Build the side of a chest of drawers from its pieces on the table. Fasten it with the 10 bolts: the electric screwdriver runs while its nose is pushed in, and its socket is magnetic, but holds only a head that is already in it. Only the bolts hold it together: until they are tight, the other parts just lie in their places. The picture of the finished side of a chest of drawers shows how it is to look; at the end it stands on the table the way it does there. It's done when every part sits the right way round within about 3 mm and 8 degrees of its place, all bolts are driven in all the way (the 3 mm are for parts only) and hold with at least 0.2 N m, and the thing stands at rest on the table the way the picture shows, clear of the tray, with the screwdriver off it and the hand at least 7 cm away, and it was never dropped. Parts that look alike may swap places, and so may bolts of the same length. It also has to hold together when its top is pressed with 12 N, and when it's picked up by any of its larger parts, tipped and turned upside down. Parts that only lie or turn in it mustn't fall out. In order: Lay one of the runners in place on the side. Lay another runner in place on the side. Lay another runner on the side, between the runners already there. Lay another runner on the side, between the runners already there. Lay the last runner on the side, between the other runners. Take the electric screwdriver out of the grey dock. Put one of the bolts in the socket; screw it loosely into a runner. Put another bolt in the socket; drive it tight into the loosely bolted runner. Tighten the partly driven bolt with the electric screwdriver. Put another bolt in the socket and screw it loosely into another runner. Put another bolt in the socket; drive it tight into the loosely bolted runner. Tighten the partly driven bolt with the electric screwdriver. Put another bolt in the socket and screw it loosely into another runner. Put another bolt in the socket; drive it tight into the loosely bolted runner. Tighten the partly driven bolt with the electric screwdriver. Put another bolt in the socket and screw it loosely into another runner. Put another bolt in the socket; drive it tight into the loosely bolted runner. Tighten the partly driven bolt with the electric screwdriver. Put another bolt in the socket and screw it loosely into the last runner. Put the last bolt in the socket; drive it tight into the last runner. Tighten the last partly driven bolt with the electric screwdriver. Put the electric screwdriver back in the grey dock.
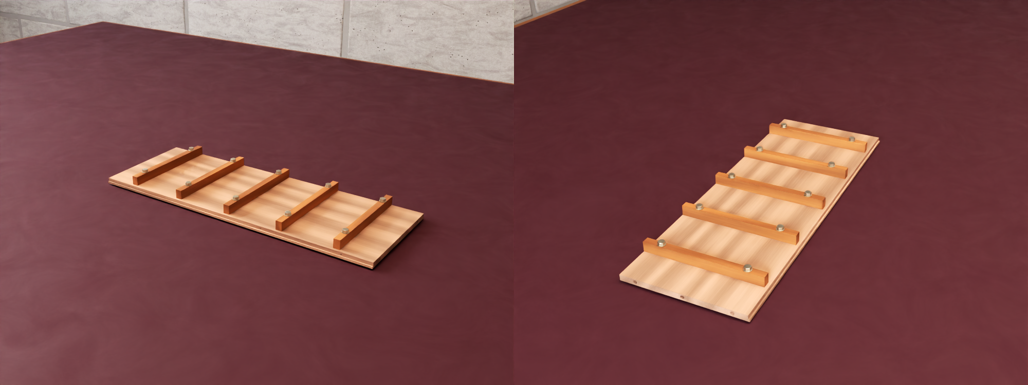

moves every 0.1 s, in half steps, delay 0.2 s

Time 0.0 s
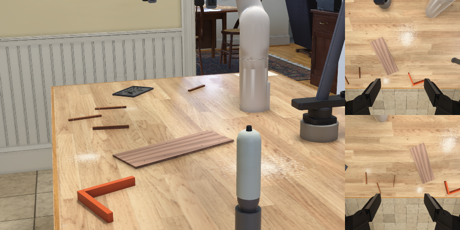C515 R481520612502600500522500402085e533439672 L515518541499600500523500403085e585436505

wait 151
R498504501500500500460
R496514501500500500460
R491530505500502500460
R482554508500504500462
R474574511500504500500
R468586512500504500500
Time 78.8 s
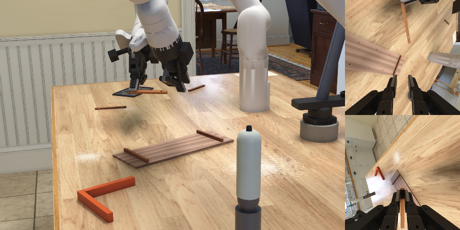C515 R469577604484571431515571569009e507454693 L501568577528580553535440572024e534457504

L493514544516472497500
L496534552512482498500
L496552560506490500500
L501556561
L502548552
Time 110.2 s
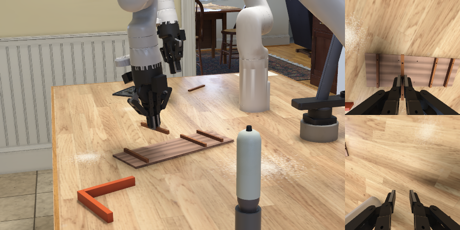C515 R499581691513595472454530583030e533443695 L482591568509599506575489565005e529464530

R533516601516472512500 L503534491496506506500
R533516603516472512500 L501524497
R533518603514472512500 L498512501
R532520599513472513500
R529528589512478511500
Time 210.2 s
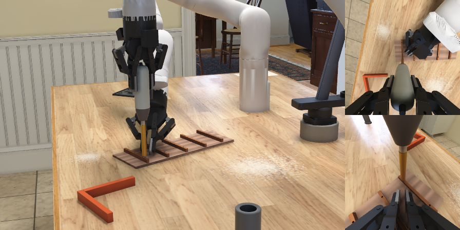C515 R479606559490566426401500513010e466496669 L477562548499600500584501555036e543451516

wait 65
L500502500
L496494501
L496488501
L498478501
L500468500
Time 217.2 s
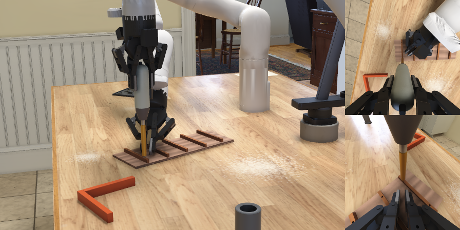C515 R479606559490566426401500513010e466496669 L476561548500600500584500555036e543451517

L498468501
R501502504 L500478500
R502490506 L498478501
R502466514 L500482500
R501438523 L500486500
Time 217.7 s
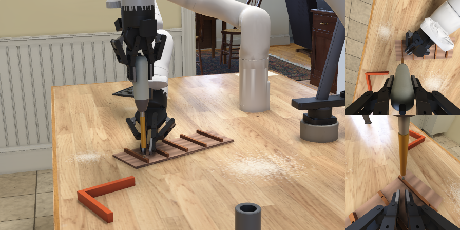C515 R479606559490567426401500513010e466496669 L476556548500600500584500555036e544450516

R503440549502498499500
R503454575504494499500 L501494502
R497474594506490498500
R491488602510486499500
R488498605512482498500
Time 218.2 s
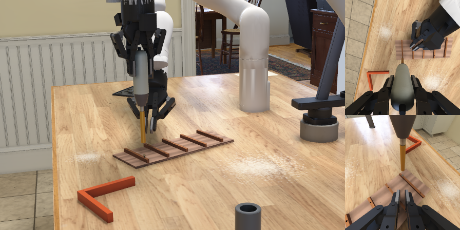C515 R480594570492568427401500512010e475481680 L476553548500600500584500555036e545450516

R483502604515480499500 L499498498
R482504607515478499500
R483504609515478499500e541484554
R481506609515480501500
R480504605515480501500
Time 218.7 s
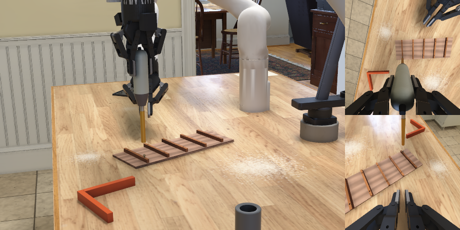C515 R477592598502576435400500496010e487475703 L476553548500600500584500555036e545450516

R480506607517480501500
R479504610517480501500
R481504609515480501500
R481504609516480503500
R480504607516478503500
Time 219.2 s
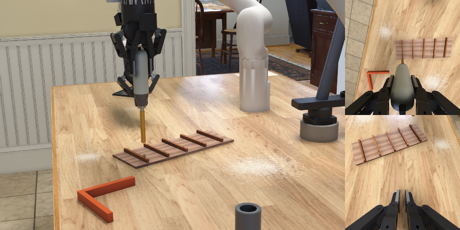C515 R472593627512584447402500478010e497471713 L476553548500600500584500555036e545450516

R478506608514478504500
R480506607514480504500
R483506609514480506500
R480504607514480506500
R481504609514480506500
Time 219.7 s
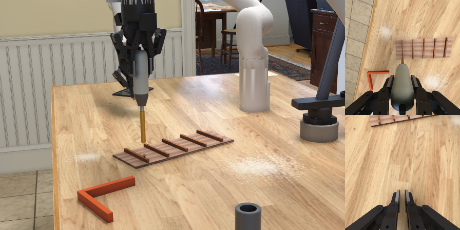C515 R466594655517590461408500460010e503471721 L476553548500600500584500555036e545450516

R483504609514480506500
R481504611515480508500
R480504607513480508500
R480504607513480508500
R482504607513480508500
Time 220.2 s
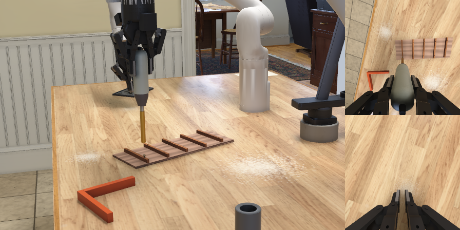C515 R462594685516595475417500444010e509471726 L476553548500600500584500555036e545450516

R480502607512480511500
R481504609512480511500
R480504607512482511500
R481504605512482511500
R480504605510480511500e521520533
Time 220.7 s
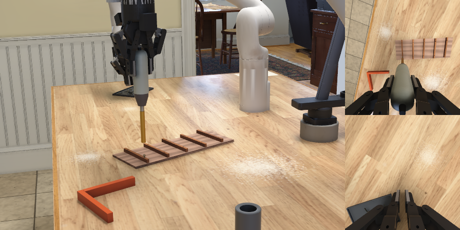C515 R456595714511599488429499429010e514473733 L476553548500600500584500555036e545450516

R480508601509482510500
R481516597507486508500
R485524583506492506500
R491528568503496503500
R491524543
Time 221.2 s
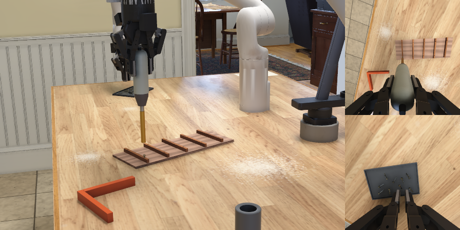C515 R451597741503600497442499418010e519479742 L476553548500600500584500555036e545450516

R496518527
R495508512
hold
hold
hold
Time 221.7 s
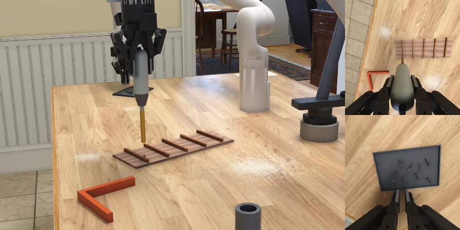C515 R449602753502600498444499417010e519486746 L476553548500600500584500555036e545450516

hold
hold
hold
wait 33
R502500499503500503500
R501502497507500508500
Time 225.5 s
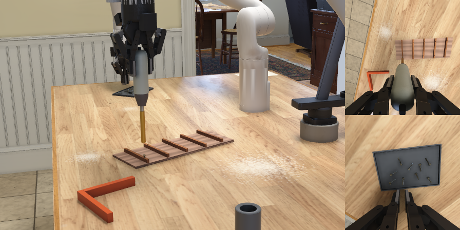C515 R449602753502600498444500417010e519486746 L476553548500600500584500555036e545450516

R505504496509498514500
R509506495512498519500e535468493
R511504496516498522500e542464493
R510504491516498524500e539464490
R510504492514498523500
